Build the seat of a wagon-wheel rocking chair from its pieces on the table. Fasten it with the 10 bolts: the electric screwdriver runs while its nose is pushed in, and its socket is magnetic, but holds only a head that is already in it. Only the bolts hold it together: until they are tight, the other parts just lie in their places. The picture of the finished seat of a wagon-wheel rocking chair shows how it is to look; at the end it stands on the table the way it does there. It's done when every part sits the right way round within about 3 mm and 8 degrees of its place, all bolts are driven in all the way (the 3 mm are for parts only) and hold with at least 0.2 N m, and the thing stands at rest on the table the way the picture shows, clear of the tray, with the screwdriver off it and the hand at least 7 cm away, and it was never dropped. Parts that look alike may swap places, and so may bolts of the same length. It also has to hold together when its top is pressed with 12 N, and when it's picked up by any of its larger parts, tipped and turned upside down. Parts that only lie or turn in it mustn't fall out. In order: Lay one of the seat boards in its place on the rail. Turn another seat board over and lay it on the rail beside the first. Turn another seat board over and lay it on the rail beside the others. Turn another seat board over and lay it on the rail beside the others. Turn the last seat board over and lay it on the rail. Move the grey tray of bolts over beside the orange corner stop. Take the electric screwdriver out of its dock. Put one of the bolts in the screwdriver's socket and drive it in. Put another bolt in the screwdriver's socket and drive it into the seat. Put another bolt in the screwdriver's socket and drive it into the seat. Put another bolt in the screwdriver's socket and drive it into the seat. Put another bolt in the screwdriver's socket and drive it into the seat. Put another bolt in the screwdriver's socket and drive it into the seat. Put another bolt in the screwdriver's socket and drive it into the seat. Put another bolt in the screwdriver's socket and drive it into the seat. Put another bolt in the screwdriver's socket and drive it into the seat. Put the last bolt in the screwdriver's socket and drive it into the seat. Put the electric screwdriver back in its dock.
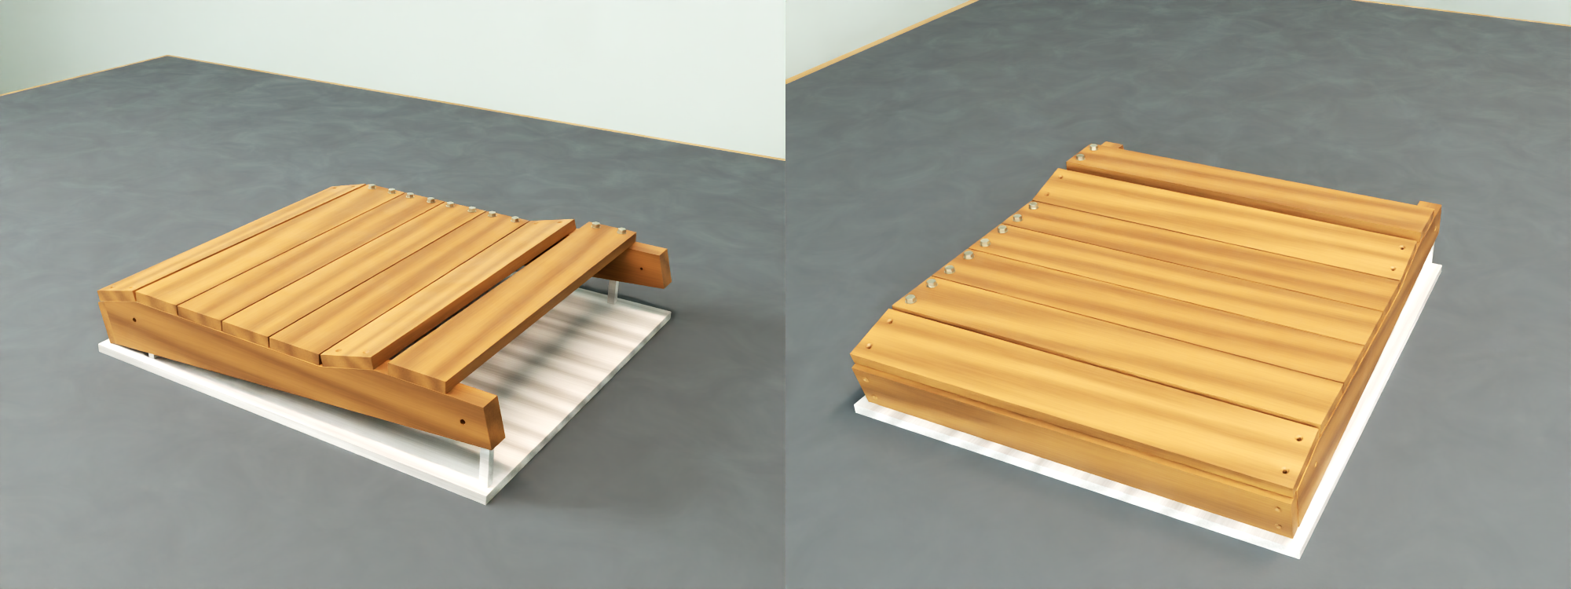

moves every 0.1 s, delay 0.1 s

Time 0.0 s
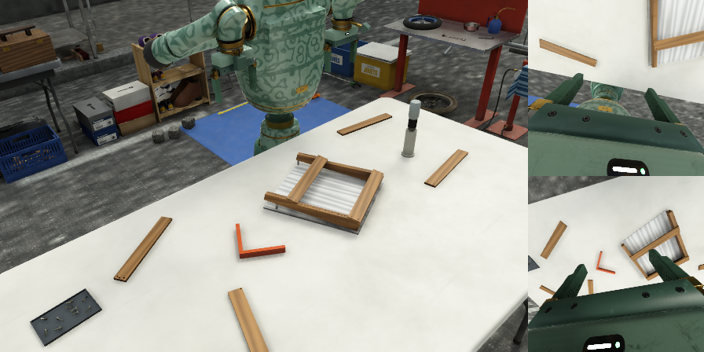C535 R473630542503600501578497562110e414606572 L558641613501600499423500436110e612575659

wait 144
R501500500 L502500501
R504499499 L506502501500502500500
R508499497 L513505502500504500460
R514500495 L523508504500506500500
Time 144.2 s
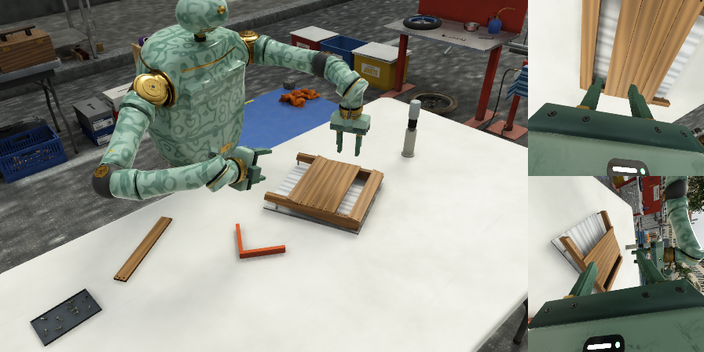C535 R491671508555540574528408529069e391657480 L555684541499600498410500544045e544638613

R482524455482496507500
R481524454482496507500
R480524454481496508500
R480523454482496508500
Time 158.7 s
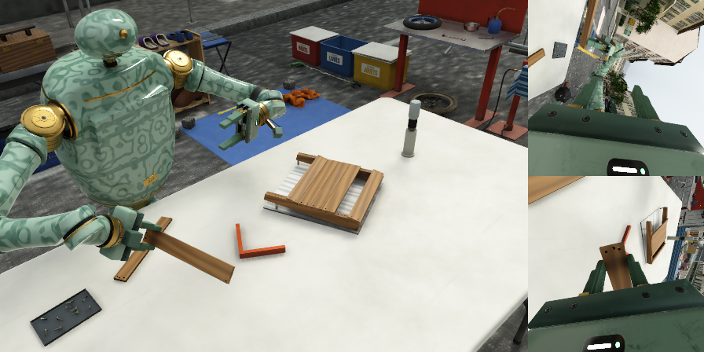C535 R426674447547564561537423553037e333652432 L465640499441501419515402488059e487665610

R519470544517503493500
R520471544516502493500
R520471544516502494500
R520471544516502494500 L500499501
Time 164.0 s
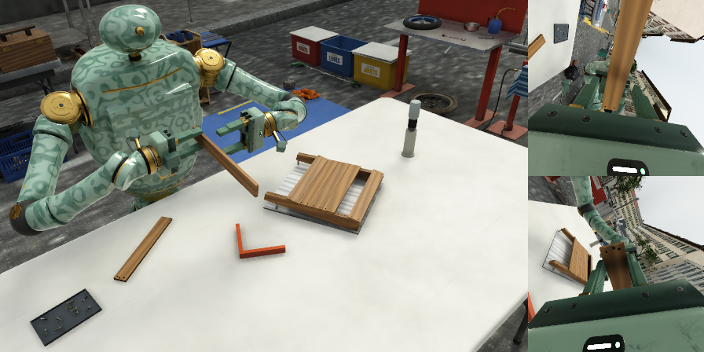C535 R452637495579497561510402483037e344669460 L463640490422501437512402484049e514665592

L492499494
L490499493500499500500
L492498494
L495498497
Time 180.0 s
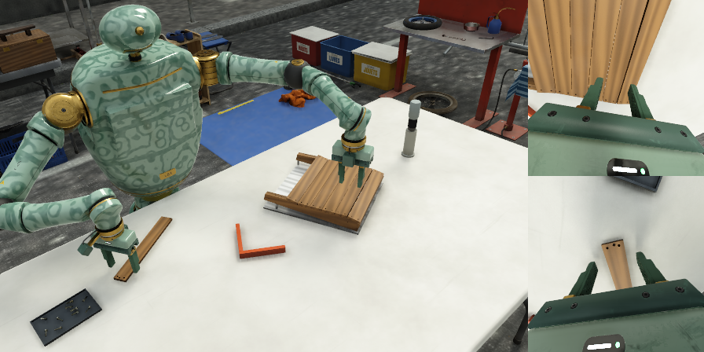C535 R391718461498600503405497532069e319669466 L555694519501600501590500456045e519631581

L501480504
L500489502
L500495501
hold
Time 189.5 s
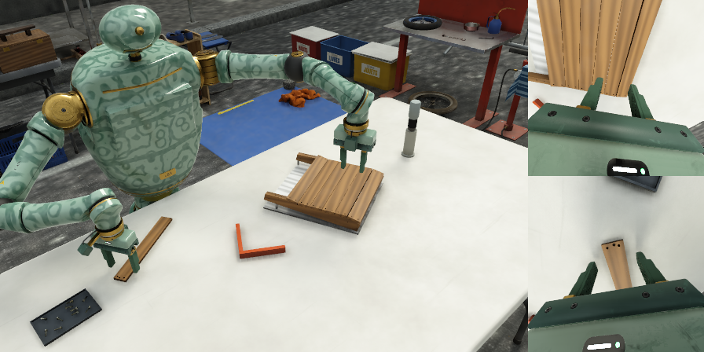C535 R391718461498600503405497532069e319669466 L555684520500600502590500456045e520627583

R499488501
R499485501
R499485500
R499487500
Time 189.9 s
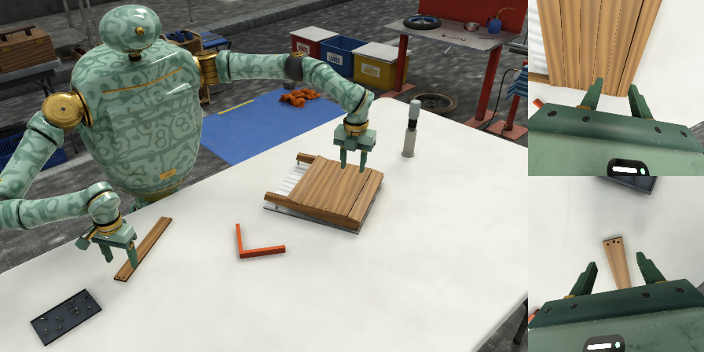C535 R391712461498600502405497532069e319666465 L555684520500600502590500456045e520627583

R499490500
R499493500
hold
hold
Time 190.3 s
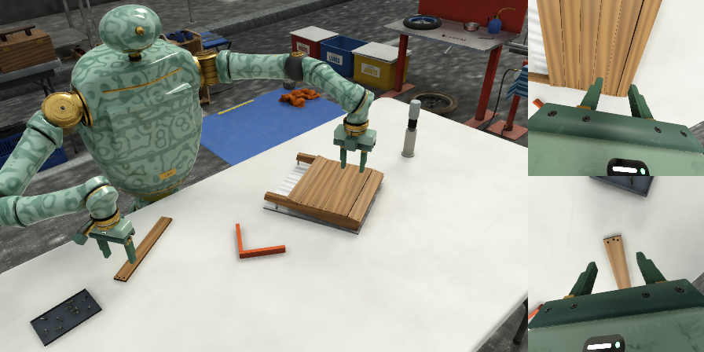C535 R391708461498600503405497532069e319664464 L555684520500600502590500456045e520627583

hold
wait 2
R499497501e499494499 L500496501
R499489501e498479497 L500489501
R499481500499500500500e498466497 L500480501e494491497
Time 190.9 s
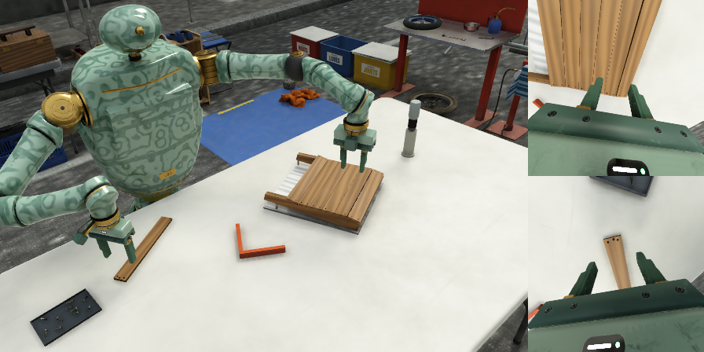C535 R390708461498600503405497532069e319662463 L556684520500600502590501456045e520626583

R499476500e498462499 L499475501e492489496
R500476501e499464501 L500476501e491486494
R500479501e499469501 L500480500e491488493
R500486500e499477501 L500488500
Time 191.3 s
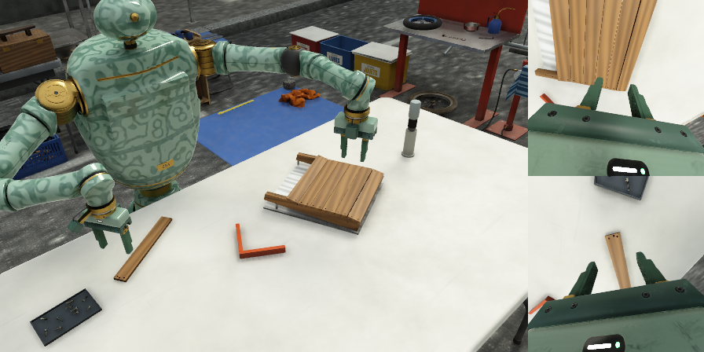C535 R390698461498600502405497532069e318647462 L556674521500600501590500456045e516621581

Le496501495
L500501500
L500501500500500500500
hold
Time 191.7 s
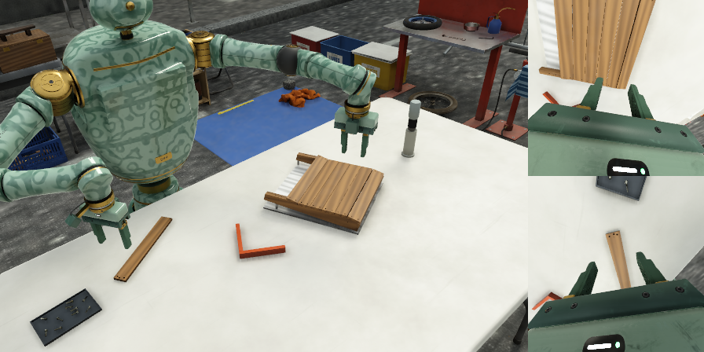C535 R390695461498600502405497532069e318641463 L555671520500600502590501456045e514620579

hold
hold
L500499500
hold
hold
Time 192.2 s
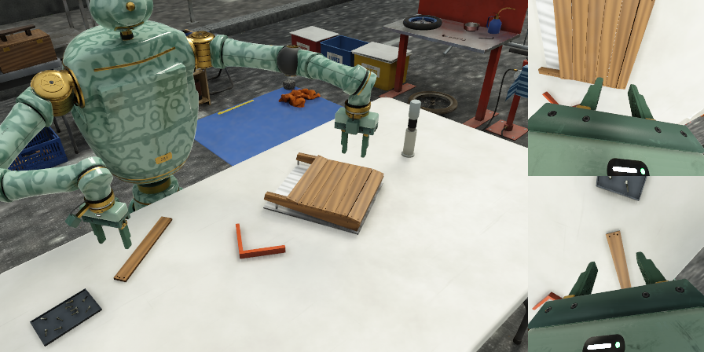C535 R390695461498600502405497532069e318641463 L556671520500600502590501456045e514620579

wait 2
R500501500
R500505500
R500510501
R500518500
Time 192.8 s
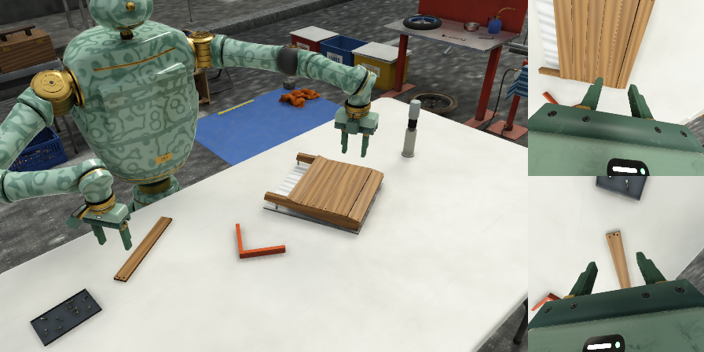C535 R390697461498600502405497532069e319641463 L556671520500600502590501456045e514620579

R500526500501500500500
R500531500
R500532500
R499528500
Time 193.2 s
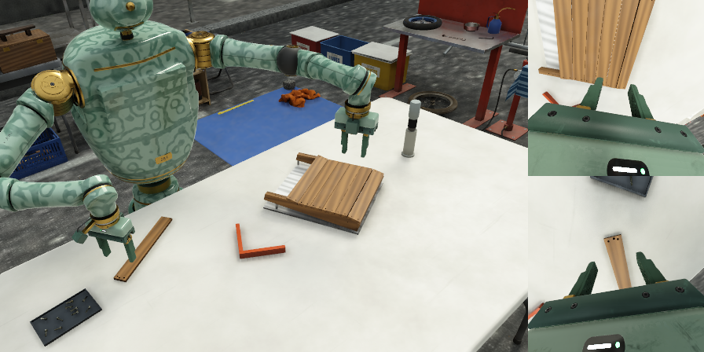C535 R391709461498600503405497532069e319647465 L556671520500600502590501456045e514620579

R499521501
R499513501
R499507500
hold
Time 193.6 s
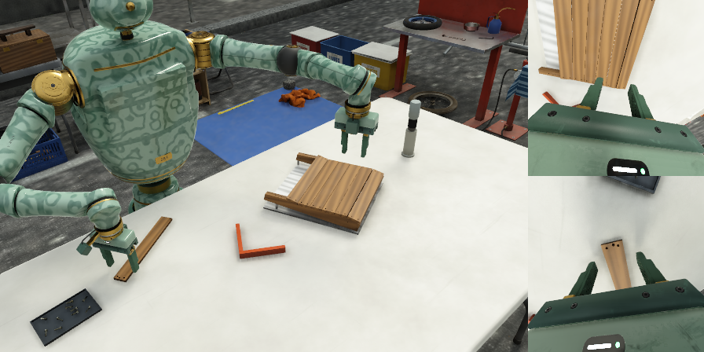C535 R390717461498600503405497532069e320651467 L556671520500600502590501456045e514620579

hold
hold
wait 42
R500500500500500500488
R501504501 L499496500
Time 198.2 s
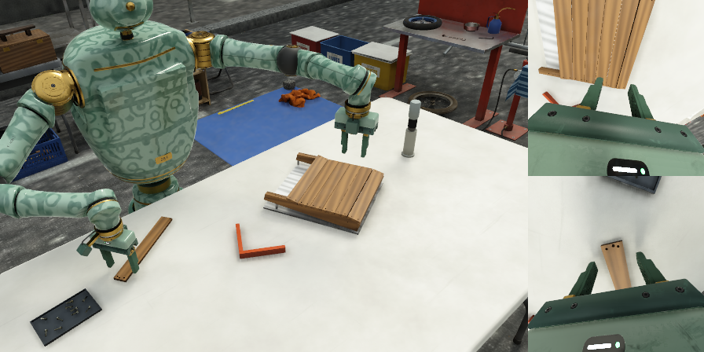C535 R390718461498600503405497532069e320651467 L556671520500600502590501456045e514620579

R501508502 L499492500499501501500
R501509501 L494488498497505503500
R500508500499499500492 L486487496495509506514
R500505501 L476489493491515509500
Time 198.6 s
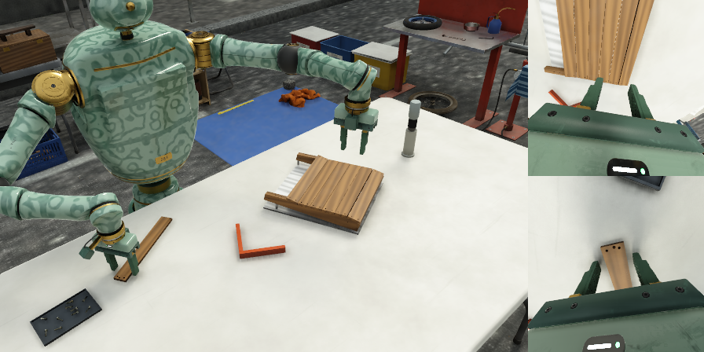C535 R391721461498600503405497532049e320653467 L554667520497600499587502452045e514619580

R500502501500500500492 L467492490486520512500
L458496487481524513500
R499500500500500499487 L451500485478527514500
L448502484476527513500
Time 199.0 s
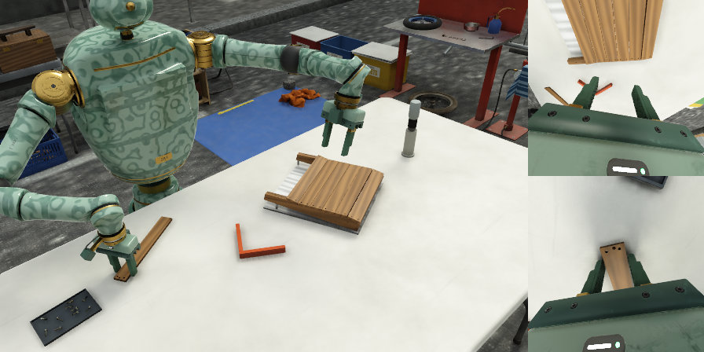C535 R391722462498600503405497531038e321654468 L538665515476595481567502426059e517622587

L448502483473526511500
L448502483471524510500
R500499500 L449502484470523508500
R500496500500501500500 L449502485468521507500
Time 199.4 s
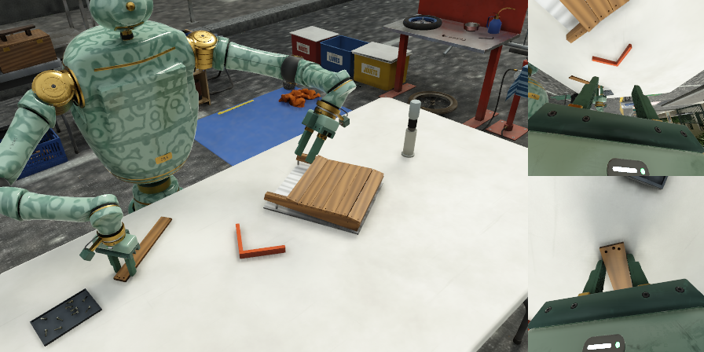C535 R391722461498600503405498531038e320653468 L515666508450577460536476410059e517634595

R500492501501502500500 L449502485466519506500
R501484502503506497500 L450501486465516505500
R502477502505511494500 L450500486464514504500
R504470504509517492500 L450499486464512502500
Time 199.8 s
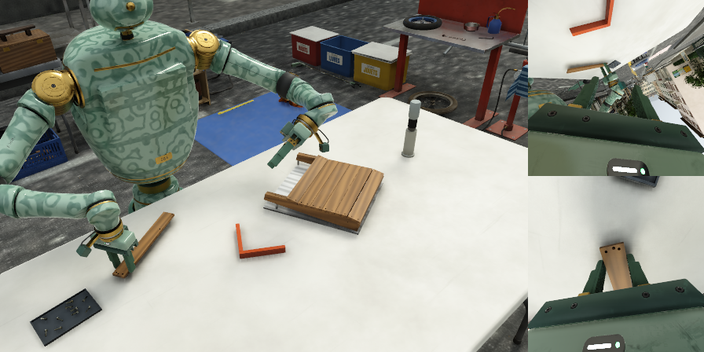C535 R391717462502600505407500538038e319652467 L493667502432547444516435426059e512650600

R509466506514524490500 L451498485464509502500
R516467510518528489500 L456498484467506502500
R522469514521530489500 L462498484471503501500
R528472518524531490500 L470498485478501501500e470531486
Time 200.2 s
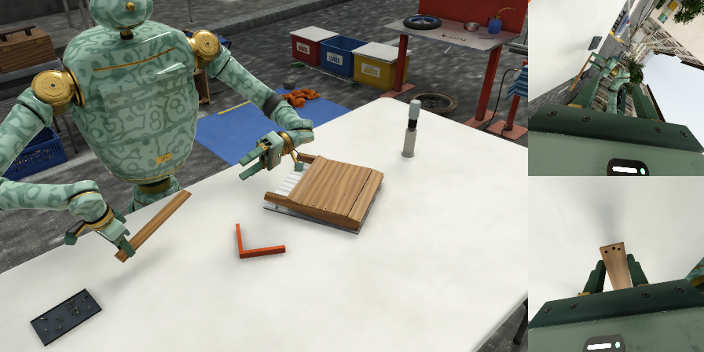C535 R397703465522595522428501569038e314645467 L473666495423514438511407466059e500668599

R533475521526531492500 L477498487485501500500
R536476522528529494500 L485499490492500500500
R536476522529527495500 L492499494
R535476522531525496500 L496500497
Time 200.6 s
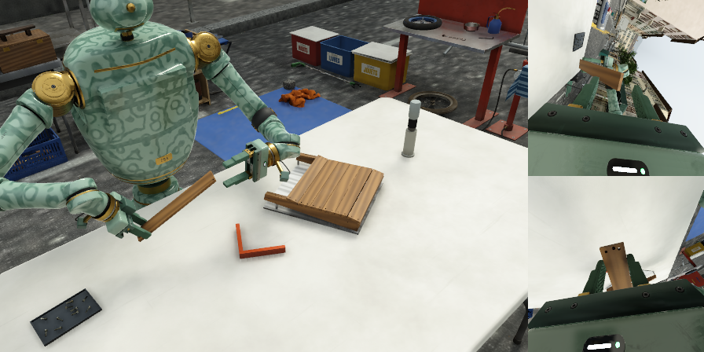C535 R411692473547579541465474590038e314646466 L464665490423501437512402485059e489678594

R535476522533524497500 L498500499500500500500
R535476521534522499500
R535475520536520500500
R535475520537517500500
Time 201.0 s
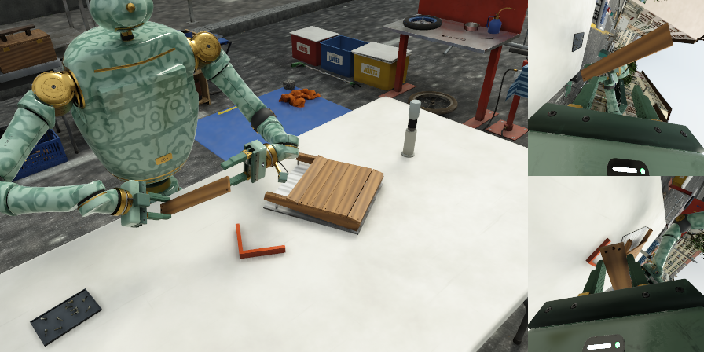C535 R427681482566553554493433574038e319651466 L463665490423501437512402485059e489678593

R535475520538514501500
R534475520538511503500
R533475519538509503500e522517505
R528477517534507503500
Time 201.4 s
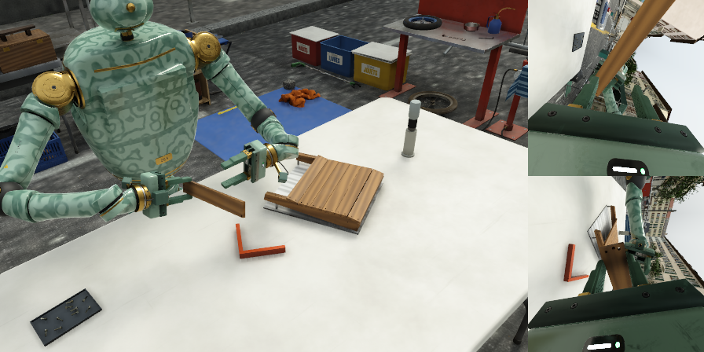C535 R442670490576521561506403525038e328658468 L463665490423501437512402485059e489678593

R523481515529504502500
R516487511520502501500
R510492507513501501500e510514510
R504496503
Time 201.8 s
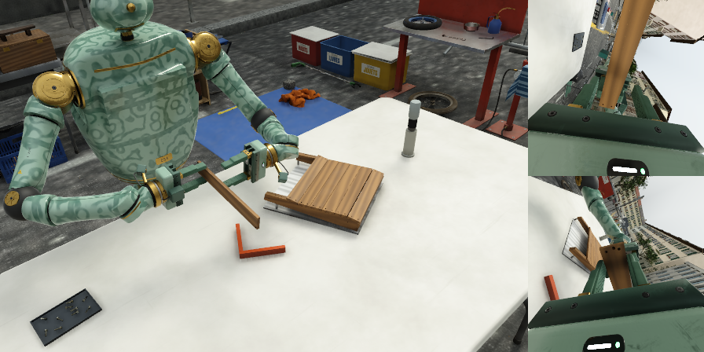C535 R451663495579499561509401487038e336665470 L463665490423501437512402485059e489678593

R501498502502500500500
hold
hold
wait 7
L499499500500500500491
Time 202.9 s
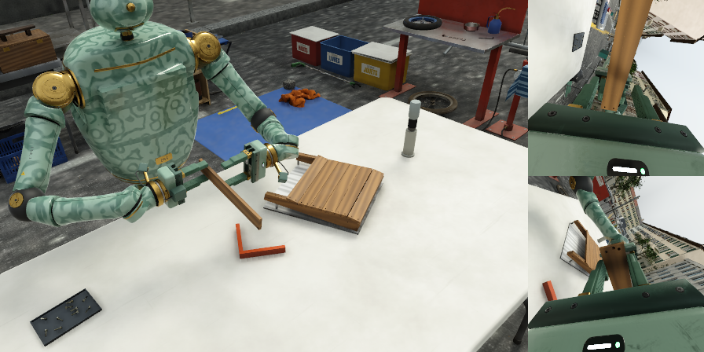C535 R452662495579497561510402483038e337667472 L463665490423501437512402485059e489678593

L497499498
L494499496
L492499493
L491499493
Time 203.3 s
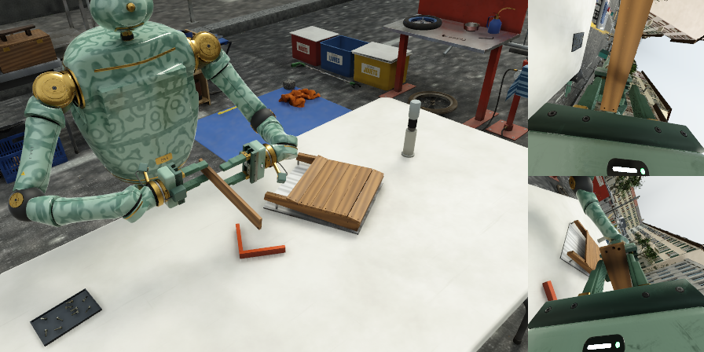C535 R452662495579497561510402483038e337667472 L462665489423501437512402484050e488678592

L493500495500499500500
hold
L499499500
hold
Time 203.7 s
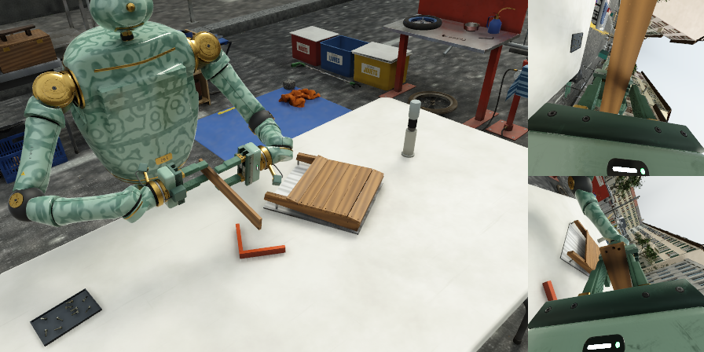C535 R452662495579497561510402483038e337667472 L459665486423501436512402485050e487679591

hold
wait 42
L500500500500500500492
hold
L499500501500500500488
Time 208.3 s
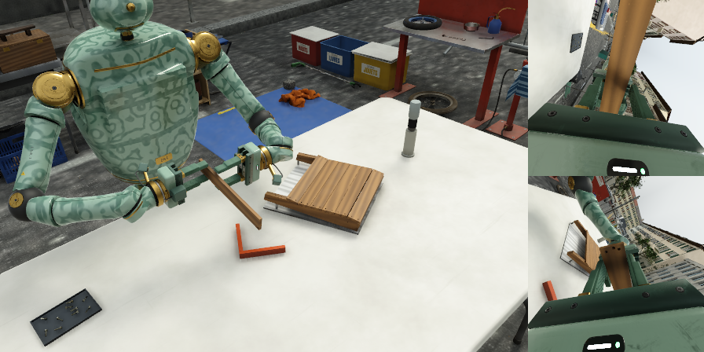C535 R452662495579497561510402483038e337667472 L459665486423501436512402485042e487679591

hold
hold
hold
R500500499500500500518
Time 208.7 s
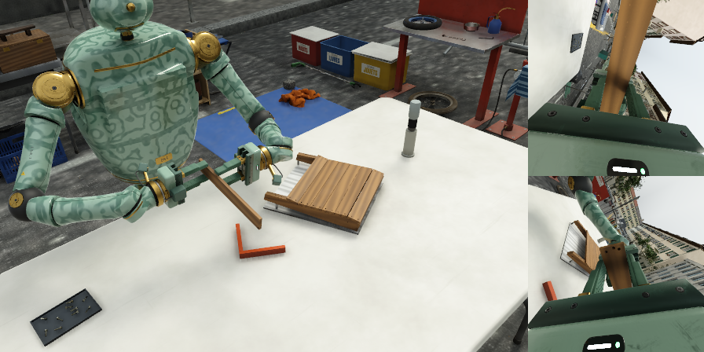C535 R452662495579497561510402483038e337667472 L459665486423501436512402484038e487679591

L499499500500500500490
hold
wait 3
R499499501
R497499499
